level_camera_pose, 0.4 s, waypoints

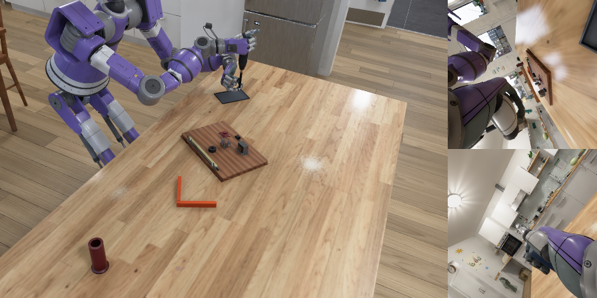R 173 607 1533, 70 -8 71, 71 -6 -71, 0, tips 65 95 80, 21 36 77, 5 34 74, -11 32 72. L 133 830 1484, 66 19 -72, 73 2 68, 0, tips 17 -41 105, 19 -51 109, 6 -44 67, -10 -42 59. Base. Camera 1717, 5 62 79, 100 -8 0
R543652633570492571571494429000t500500500i500500500m500500500r500500500 L533707621566519428573502568000t500500500i500500500m500500500r500500500 B500500500

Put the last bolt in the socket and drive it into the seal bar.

R543652633570493571570494429000t499500500i501502493m500503493r500502495 L534707620t501496498i501506496m500500499r500499499
